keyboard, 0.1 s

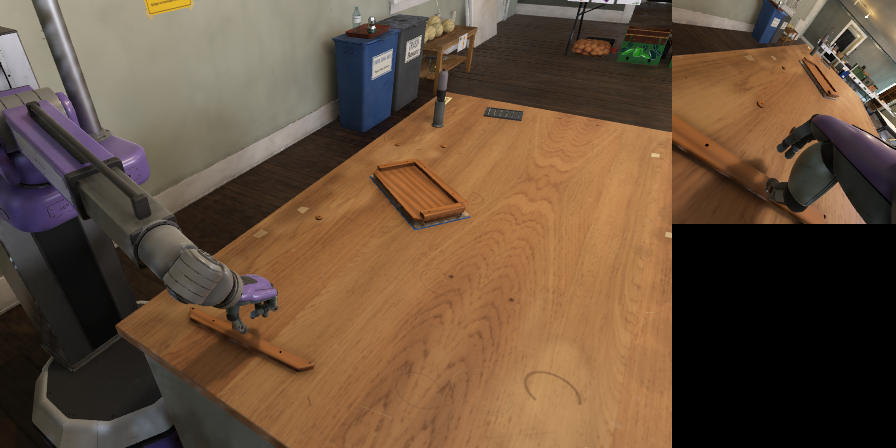R -176 642 597, 0 100 -1, 53 0 85, 38, tips 15 21 122, 23 74 123, 6 74 123, -9 31 78, -18 32 70. Base. Camera 698, -1 58 82, 100 2 0

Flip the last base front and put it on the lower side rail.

> a5 f4 s1 q1
